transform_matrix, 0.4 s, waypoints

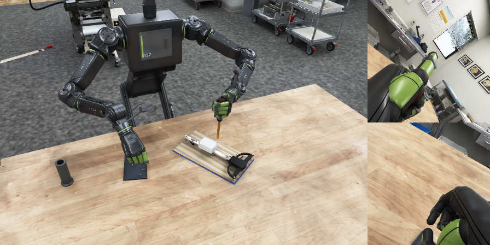R 596 -218 70, 10 24 -96, 99 5 12, 0, tips 18 36 106, 18 58 108, 6 43 74, -10 40 66, -21 39 59. L 588 46 272, 0 -100 9, -100 0 -8, 0, tips 66 -95 79, 22 -41 78, 5 -35 71, -11 -34 70, -29 -48 77. Base. Camera 1402 -387 907, -73 30 -62, 38 93 1
right matrix: -0.080 0.991 0.104 0.596 0.969 0.053 0.243 -0.218 0.235 0.120 -0.964 0.070; gripper: 0.000; thumb: 0.018 0.036 0.106; index: 0.018 0.058 0.108; middle: 0.006 0.043 0.074; ring: -0.010 0.040 0.066; little: -0.021 0.039 0.059
left matrix: -0.075 -0.997 -0.003 0.588 0.094 -0.004 -0.996 0.046 0.993 -0.075 0.094 0.272; gripper: 0.000; thumb: 0.066 -0.095 0.079; index: 0.022 -0.041 0.078; middle: 0.005 -0.035 0.071; ring: -0.011 -0.034 0.070; little: -0.029 -0.048 0.077
base: 0.000 0.000 0.000

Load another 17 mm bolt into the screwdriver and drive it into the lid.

right matrix: -0.118 0.989 0.086 0.599 0.970 0.096 0.223 -0.253 0.212 0.110 -0.971 0.052; index: 0.019 0.058 0.108
left matrix: -0.076 -0.997 -0.003 0.588 0.091 -0.004 -0.996 0.046 0.993 -0.076 0.091 0.273; thumb: 0.064 -0.096 0.080; index: 0.021 -0.041 0.075; middle: 0.005 -0.036 0.067; ring: -0.011 -0.035 0.066; little: -0.029 -0.048 0.076
